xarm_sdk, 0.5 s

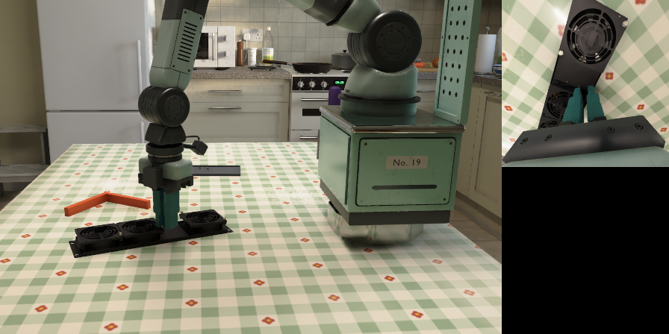R 428 42 40, 0 0 -100, -80 60 0, 13. Camera 362 1009 400, -10 -96 -25, -100 10 1
arm.set_servo_cartesian([428.4, 42.5, 39.8, -179.9, 0.3, -126.5])
arm.set_gripper_position(113)

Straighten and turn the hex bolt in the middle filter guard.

arm.set_servo_cartesian([428.3, 42.4, 39.2, -179.9, 0.3, -126.6])
arm.set_gripper_position(0)
